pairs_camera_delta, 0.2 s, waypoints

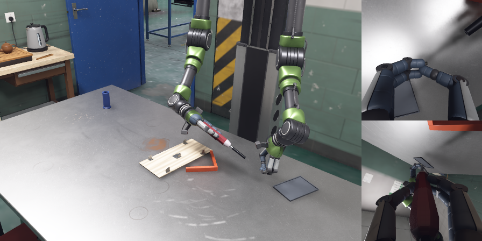R 144 59 1383, 77 60 -21, 23 4 97, 19, tips 0 -18 144, 12 18 146, -12 17 145. L 323 199 1332, -28 87 42, -16 -47 87, 0, tips 0 4 128, 12 -3 130, -12 -5 129. Base. Camera 836, 2 -89 -46

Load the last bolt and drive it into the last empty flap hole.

R: position x=+2 y=+1 z=+0 rotation rx=-0.2 ry=-0.1 rz=+0.2 grip=-15 thumb thumb_x=+0 thumb_y=+18 thumb_z=-7 index index_x=+0 index_y=-18 index_z=-7 middle middle_x=+0 middle_y=-17 middle_z=-7 | L: position x=-27 y=-18 z=+14 rotation rx=+3.1 ry=-16.6 rz=-2.7 thumb thumb_x=+0 thumb_y=-1 thumb_z=+0 index index_x=+0 index_y=+2 index_z=-2 middle middle_x=+0 middle_y=+1 middle_z=-1 | base forward=+0 left=+0 turn_left=+0.0
